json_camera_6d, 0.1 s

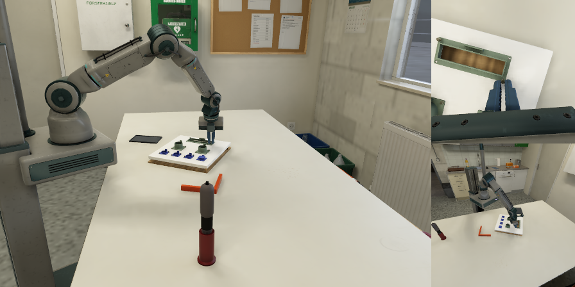R -22 -14 1525, -1 82 58, 100 2 -1, 6. Base. Camera 569, 2 -94 -34
{"arm": {"position": [-0.022, -0.014, 1.525], "rotation": [0.015, -0.576, 0.817, 1.000, 0.015, -0.008], "gripper": 0.006}, "base": [0.000, 0.000, 0.000]}

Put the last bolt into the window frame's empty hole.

{"arm": {"position": [-0.021, -0.011, 1.527], "rotation": [0.016, -0.561, 0.828, 1.000, 0.020, -0.006], "gripper": 0.000}, "base": [0.000, 0.000, 0.000]}
